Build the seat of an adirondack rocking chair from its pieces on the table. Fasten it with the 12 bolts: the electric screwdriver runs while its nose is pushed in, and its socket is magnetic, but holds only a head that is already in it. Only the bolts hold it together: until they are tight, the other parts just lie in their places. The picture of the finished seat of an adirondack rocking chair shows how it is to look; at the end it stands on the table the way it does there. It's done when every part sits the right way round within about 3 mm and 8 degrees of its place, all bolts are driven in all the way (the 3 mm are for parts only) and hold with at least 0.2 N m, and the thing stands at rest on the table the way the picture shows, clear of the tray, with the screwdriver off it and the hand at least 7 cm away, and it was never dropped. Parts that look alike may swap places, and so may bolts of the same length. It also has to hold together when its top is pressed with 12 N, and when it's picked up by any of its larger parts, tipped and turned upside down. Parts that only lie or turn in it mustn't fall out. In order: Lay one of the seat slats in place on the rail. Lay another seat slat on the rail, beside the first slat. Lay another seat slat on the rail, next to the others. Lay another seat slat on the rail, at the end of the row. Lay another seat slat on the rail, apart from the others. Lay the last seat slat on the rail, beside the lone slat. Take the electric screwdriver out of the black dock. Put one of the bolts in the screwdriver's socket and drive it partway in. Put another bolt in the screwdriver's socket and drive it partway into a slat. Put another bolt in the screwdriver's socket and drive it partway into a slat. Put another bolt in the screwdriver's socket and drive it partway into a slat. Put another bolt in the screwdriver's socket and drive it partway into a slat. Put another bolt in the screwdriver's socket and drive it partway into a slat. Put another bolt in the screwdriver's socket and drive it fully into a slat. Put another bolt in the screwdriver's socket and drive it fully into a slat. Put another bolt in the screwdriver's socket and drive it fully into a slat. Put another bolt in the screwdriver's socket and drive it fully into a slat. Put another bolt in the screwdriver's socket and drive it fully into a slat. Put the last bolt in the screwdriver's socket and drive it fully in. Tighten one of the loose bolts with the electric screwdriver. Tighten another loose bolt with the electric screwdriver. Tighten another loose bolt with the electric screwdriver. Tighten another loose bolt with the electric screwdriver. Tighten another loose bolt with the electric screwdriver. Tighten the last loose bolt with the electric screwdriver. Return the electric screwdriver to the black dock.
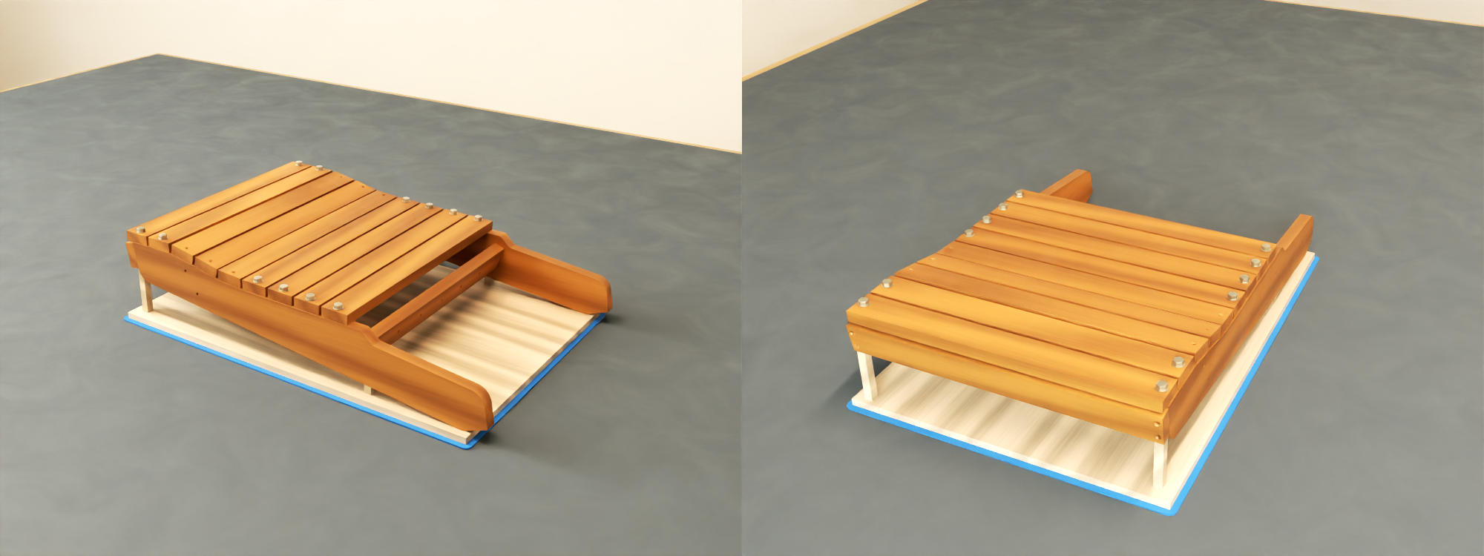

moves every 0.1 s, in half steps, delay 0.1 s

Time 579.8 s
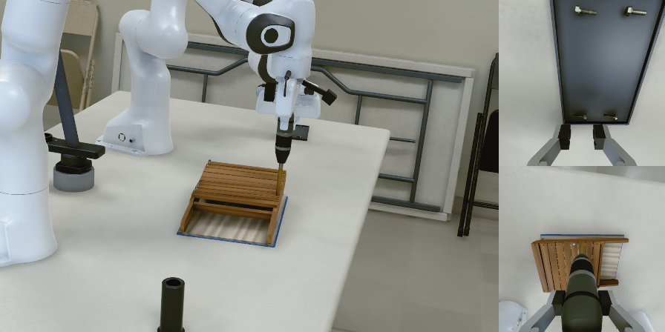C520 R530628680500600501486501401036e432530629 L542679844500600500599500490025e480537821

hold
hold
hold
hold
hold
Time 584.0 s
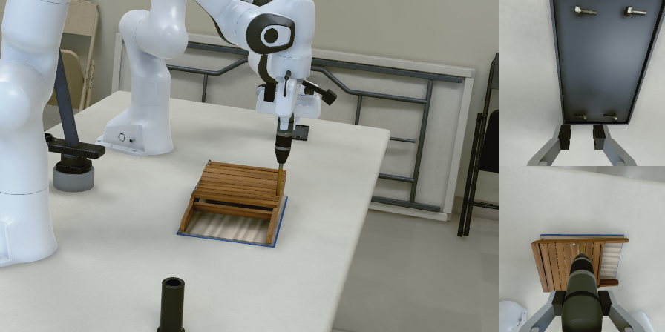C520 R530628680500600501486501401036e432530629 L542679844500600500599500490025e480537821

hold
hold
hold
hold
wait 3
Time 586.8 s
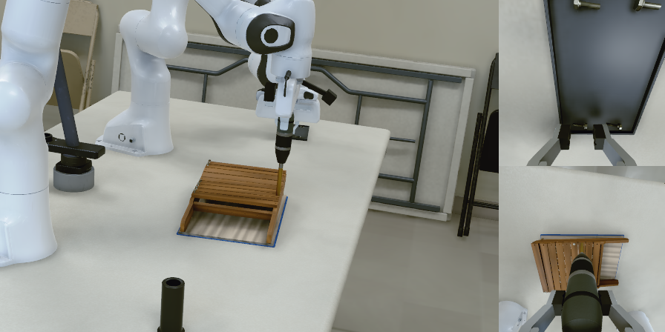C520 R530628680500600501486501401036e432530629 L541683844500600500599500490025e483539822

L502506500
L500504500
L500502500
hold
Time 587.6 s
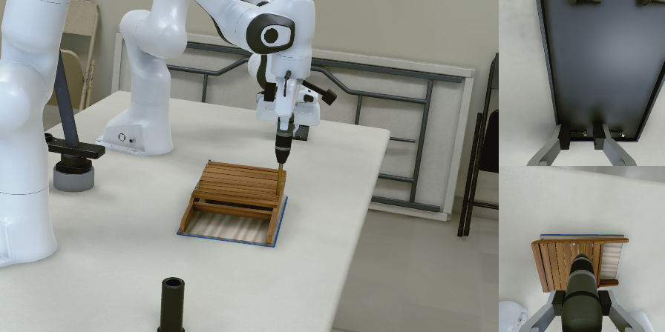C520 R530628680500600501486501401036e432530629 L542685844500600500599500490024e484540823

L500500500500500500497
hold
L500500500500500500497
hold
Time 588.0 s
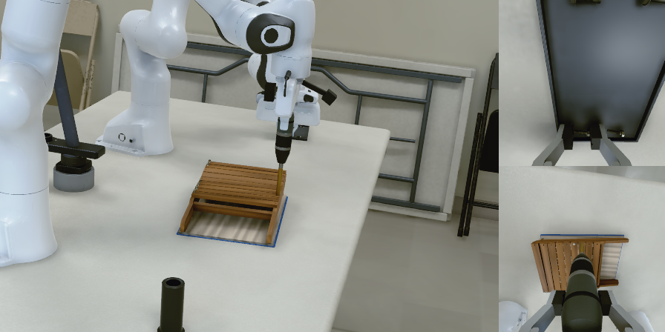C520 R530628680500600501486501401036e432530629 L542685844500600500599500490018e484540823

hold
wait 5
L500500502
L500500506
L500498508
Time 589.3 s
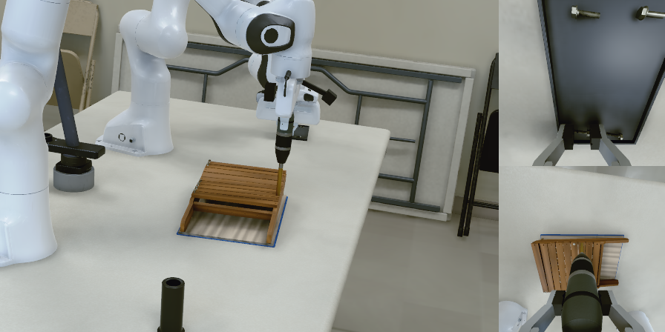C520 R530628680500600501486501401036e432530629 L542685846500600500599500490017e484540824

hold
L500500500
hold
hold
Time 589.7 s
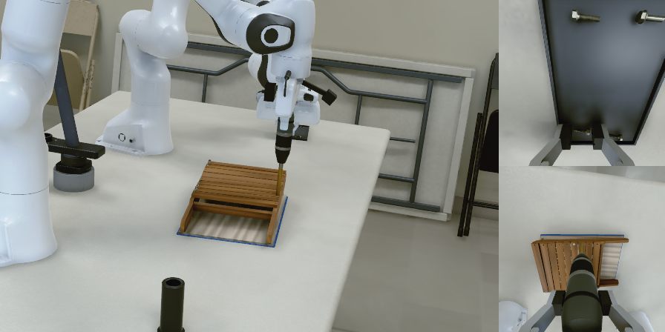C520 R530628680500600501486501401036e432530629 L542685846500600500599500490022e484540824

hold
hold
hold
hold
hold
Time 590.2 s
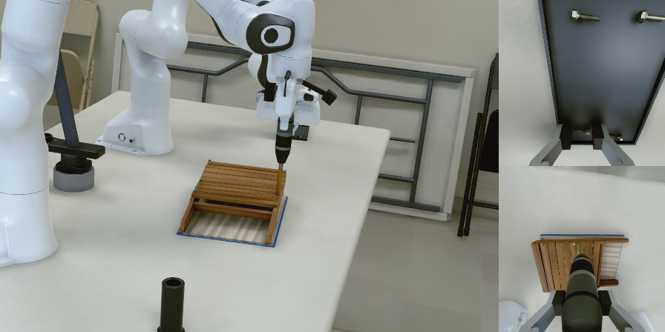C520 R530628680500600501486501401036e432530629 L542685846500600500599500490022e484540824

L500496500500502500497
L500488500500508500508
L500484500500520500497
L500490500500542500500
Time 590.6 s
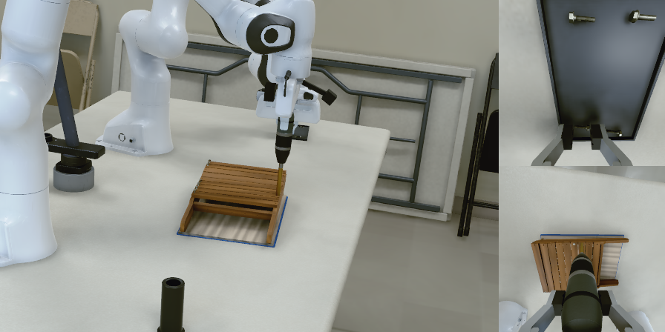C520 R530628680500600501486501401036e432530629 L542683846500600500599500485020e483540824

L496496500500564500500
L494496500500580500497
L494496500498586500500
L494496498498588500497
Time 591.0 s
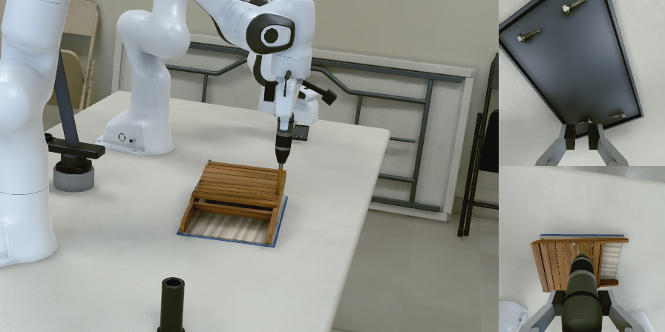C520 R530628680500600501486501401036e432530629 L541682846500600501579500438014e480539826

L494496498498588498500
L496496498500586500500
L496498500500574500500
L496498500498560500500
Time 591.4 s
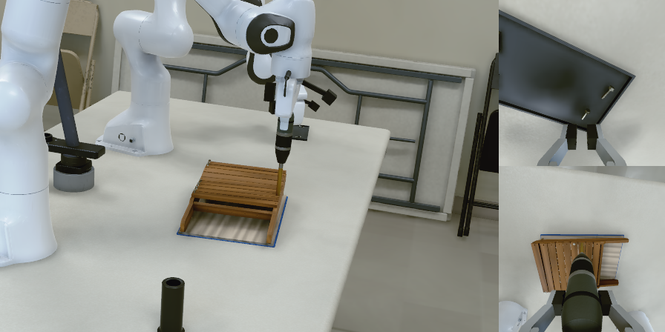C520 R530628680500600501486501401036e432530629 L540681846500600501524501403011e476539830

L496498502498544500500
L500498500500528500503
L500498500500516500500
L498498500500510500500
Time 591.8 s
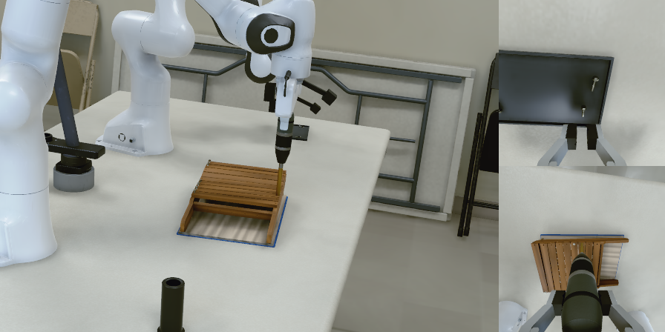C520 R530628680500600501486501401036e432530629 L540681846500600500493500400013e474539833

L498500500500506500497
hold
hold
hold
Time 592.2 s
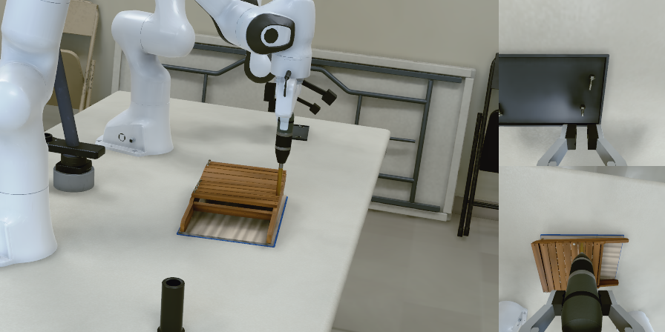C520 R530628680500600501486501401036e432530629 L539681846500600500489500401011e473539833

hold
hold
hold
L500500500500500500503
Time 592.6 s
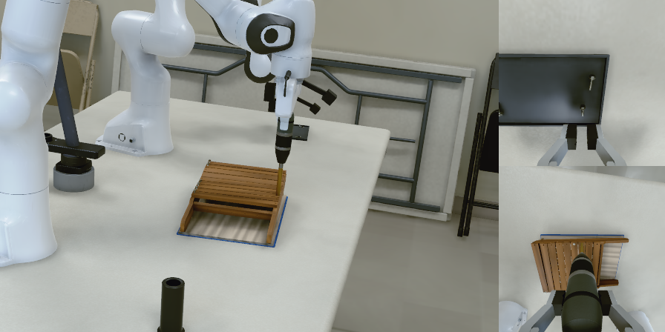C520 R530628680500600501486501401036e432530629 L539681846500600500489500401011e473539833

hold
hold
L500500500500500500497
hold
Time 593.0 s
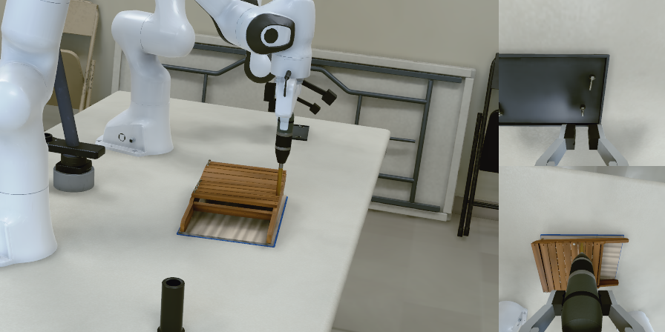C520 R530628680500600501486501401036e432530629 L539681846500600500489500401014e473539833

hold
hold
hold
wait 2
L502506500
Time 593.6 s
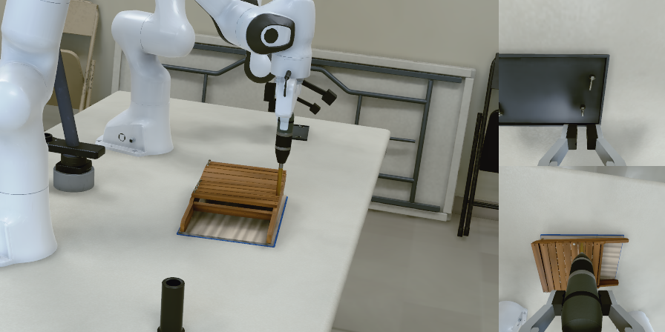C520 R530628680500600501486501401036e432530629 L539681846500600500489500401010e473539833

L504512498
L502516498
L502516498
L502514498
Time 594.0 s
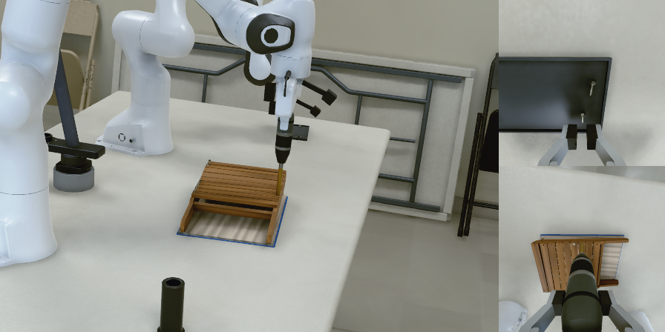C520 R530628680500600501486501401036e432530629 L540683846500600500489500401010e475540834

L500508500
L500504502
L500506500
hold
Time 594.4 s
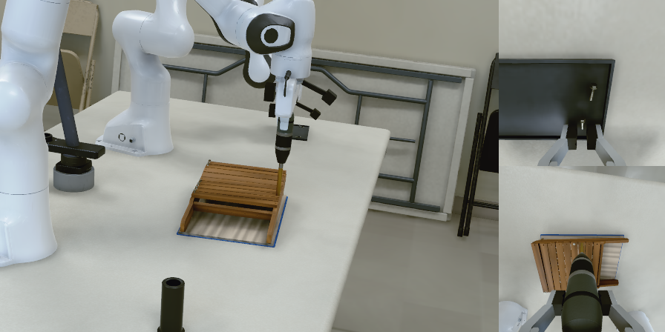C520 R530628680500600501486501401036e432530629 L540685845500600500489500401010e476542835

hold
L500500500500500500489
hold
hold
hold
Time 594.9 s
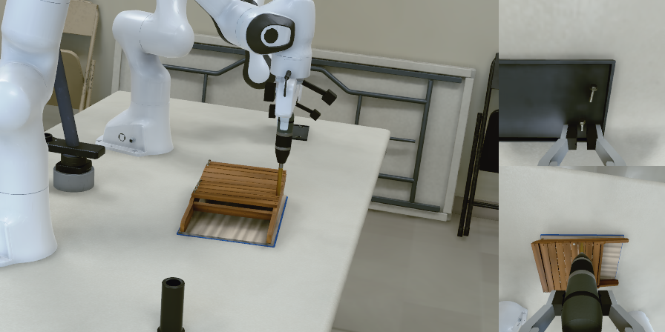C520 R530628680500600501486501401036e432530629 L540685845500600500489500401010e477542835

hold
hold
hold
hold
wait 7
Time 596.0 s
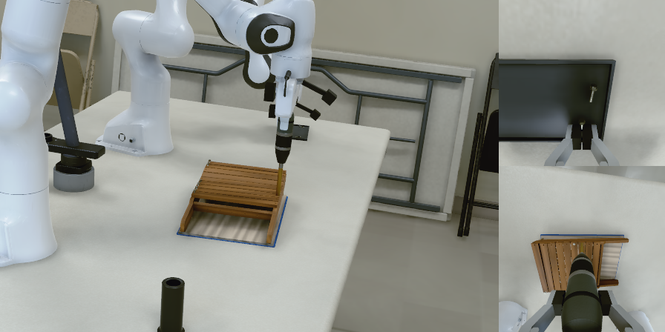C520 R530628680500600501486501401036e432530629 L540685845500600500489500401001e477542835

hold
hold
hold
hold
L500498500
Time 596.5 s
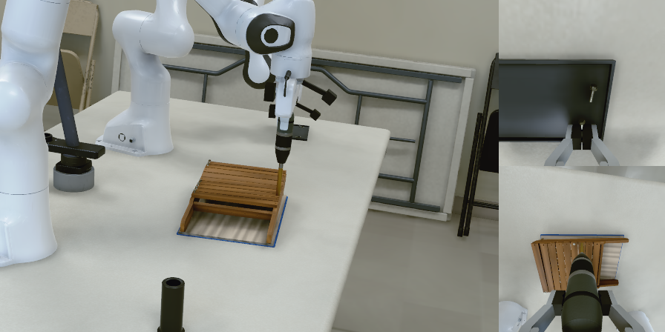C520 R530628680500600501486501401036e432530629 L540685845500600500489500401001e477542835

L500486500
L502476496500494500500
L513466481500476500500
L522466465500454500500
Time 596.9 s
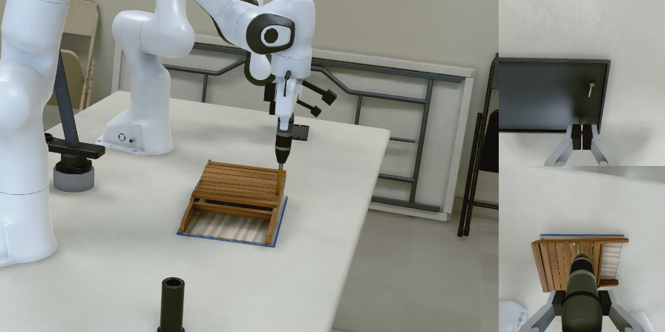C520 R530628680500600501486501401036e432530629 L540682845500600500494500400001e475540834

L533470450500434502500
L541480442498422502500
L547484437500416502500
L547486437500416502500
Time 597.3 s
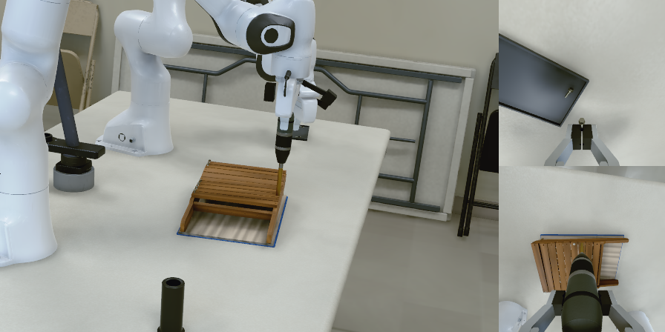C520 R530628680500600501486501401036e432530629 L548676833500600499545499411001e477537825

L543484434500416500500
L539482432498416502500
L530484426498416504500
L522486421496416506500
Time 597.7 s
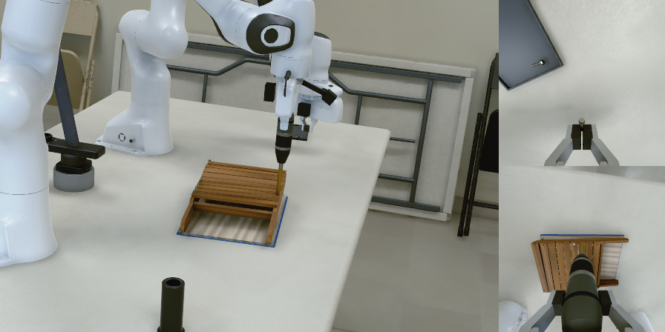C520 R530628680500600501486501401036e432530629 L557673819499600498590500457001e481536816

L512486417494416508500
L506486416495416510500
L498486414493416512500
L493486412491416516500
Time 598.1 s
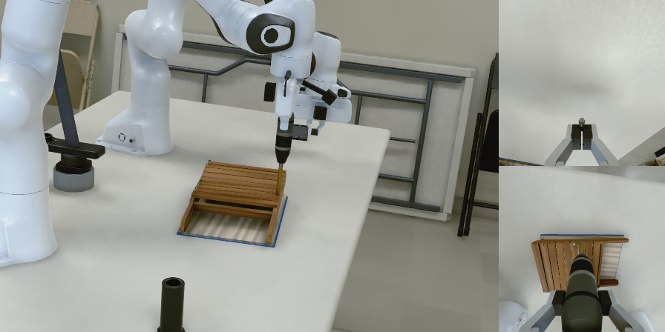C520 R530628680500600501486501401036e432530629 L559670800495600492598506521001e483534808

L488486415489418521500
L484484417487420525500
L480484423485422529500
R500498500 L478484423484424535500
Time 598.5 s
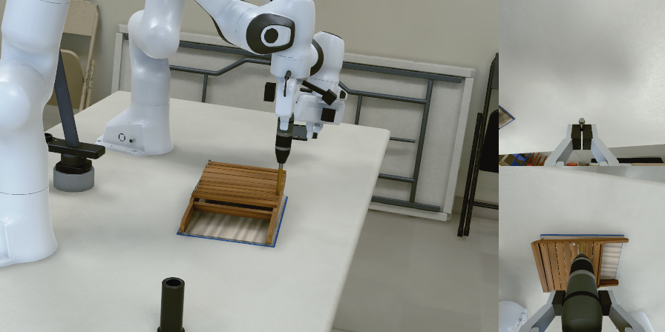C520 R530628680500600501486501401036e432530629 L556666782489597478563524573001e481533801

R500488500 L474484425482426541500
R500474506 L468482428478430547500
R499454526 L464480430475436553500
R499448550 L463480434473442557500
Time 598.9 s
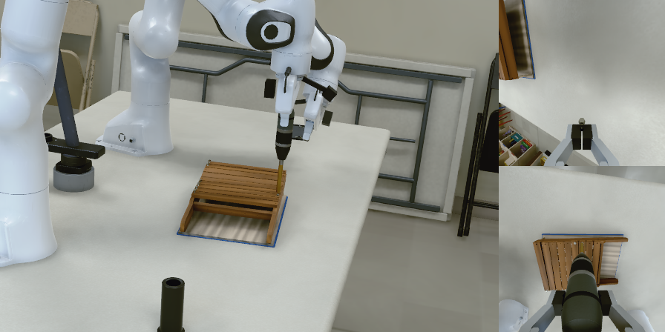C520 R530625681501600501486501401036e431529629 L549663766477586455504547588001e481532799

R498452574 L459482438471448564500
R497458590 L457484442471454568500
R497464600 L457484444472460574500
R499466602 L459482444474466575500
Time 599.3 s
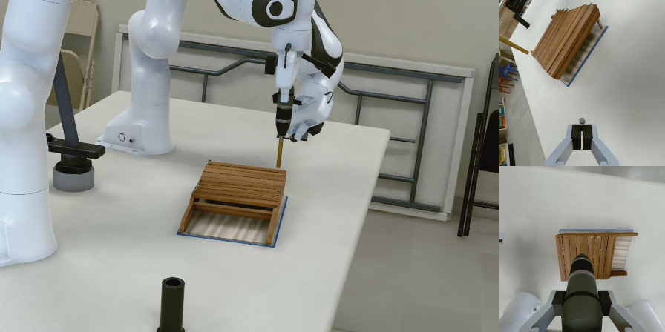C520 R530615698500600500486500401036e433531632 L540659752464560429448550569001e484534801

R499468600 L459484446476472577500
R499464600e536530530 L463484450478478575500
R497462598 L470486460481484563500
R495464590 L476490469487490549500
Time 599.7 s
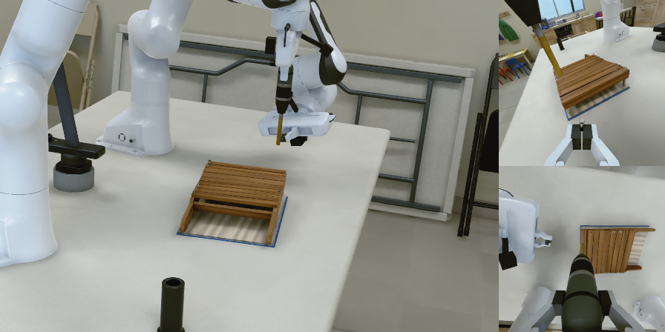C520 R529608720500600500486500401036e440536639 L532655740456524414415519549001e492541805

R494472574 L483494481490496533500
R497482554 L487496489493498520500
R500496532 L492498492497500512500
R499506516 L494498494496500508500e505506512
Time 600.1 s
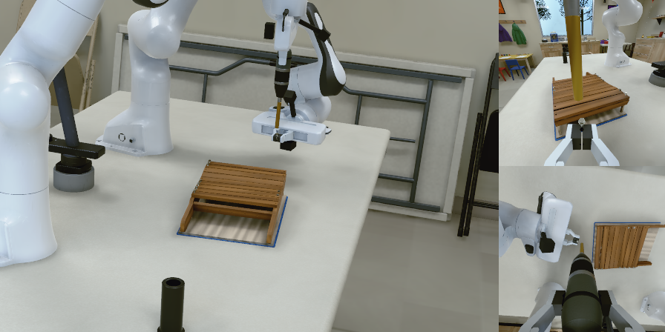C520 R529603734500600500486500401036e445543647 L529654736455509411411502545001e497545807

R500512504 L498500496498498504500
R500506502
R502502500 L500500500
L500498502
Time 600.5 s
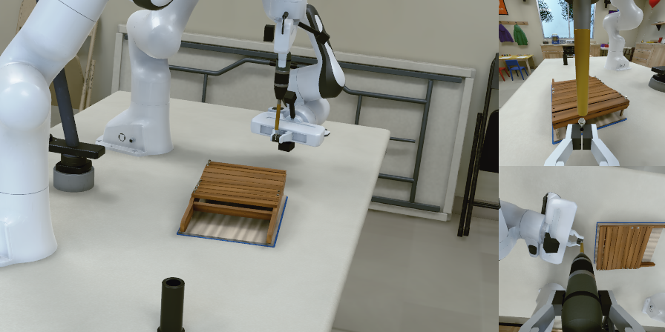C520 R529605736500600501487501401036e446544648 L528654735456507411410500544001e497546808

hold
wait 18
L500500500500500500509
L500496498
L500492498
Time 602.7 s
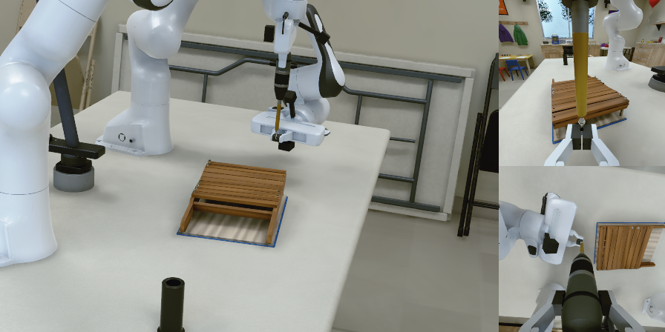C520 R529605736500600501487501401036e446544648 L528654735456507411410500544001e497546808

L498492498
L498494500500500500509
L500492500
L500492500
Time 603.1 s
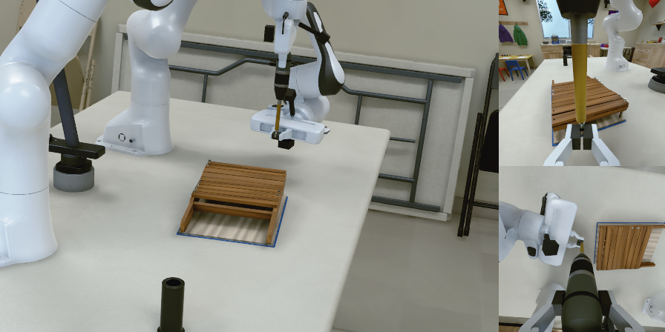C520 R529605736500600501487501401036e446544648 L528652735456507411410500544002e496545808

L500492500
L500490500
L500488500
L500488498500500500509
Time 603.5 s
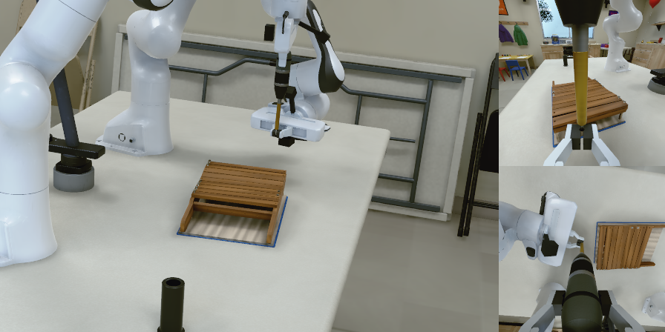C520 R529604736500600501487501401036e446544648 L528650735456507411410500544003e495544808

hold
hold
L500500498
L500504498
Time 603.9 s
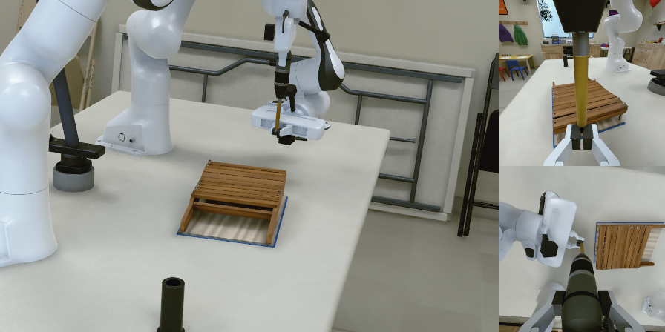C520 R529604736500600500487500401036e446544648 L528649735456507411410500544002e494543807

L498504500
L500502500
L500500500
R500500500
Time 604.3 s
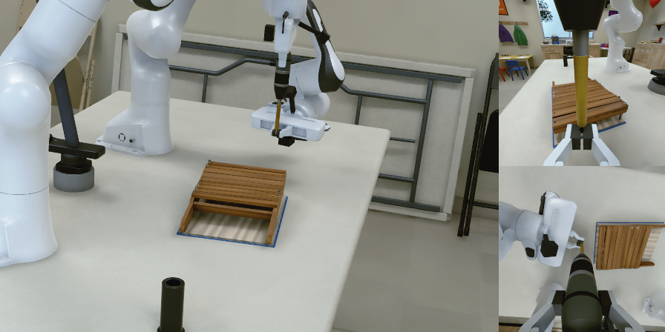C520 R529605735500600500487500401036e446544648 L528650735456507411410500544002e495543807

hold
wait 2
L500498500498498500514
L500500500498498500511
hold
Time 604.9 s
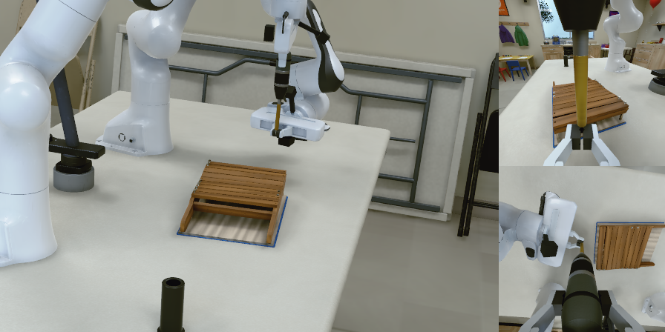C520 R529605735500600501487501401036e446544648 L528650735457507410410500543005e495543808

hold
hold
hold
hold
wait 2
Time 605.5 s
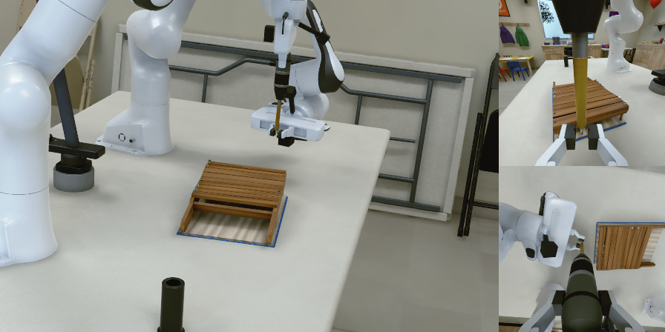C520 R529605735500600501487501401036e446544648 L528650735457506410410500543013e495544808

hold
hold
hold
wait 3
R496496492 L504500506
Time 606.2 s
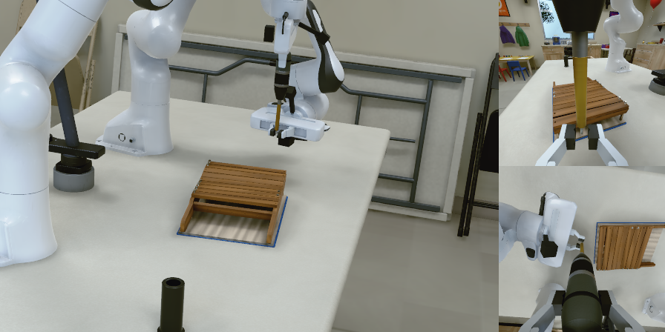C520 R529605736500600501487501401036e446544648 L528650735457506410410500543013e495544808

R491496480 L509500518502500500511
R492498460 L516504539502500492500
R495504438 L523506559501502480500
R502510418 L522514581502506456500
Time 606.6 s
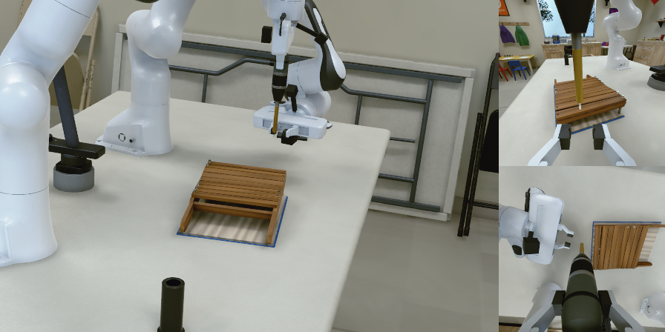C520 R527605729501600501487501401036e443541645 L530651741457509410410504544024e494544809

R505516406 L519522595502512430500
R507520398 L517530601504520416500
R507520396 L517534601506526414500
R507518398 L519534599508532413500
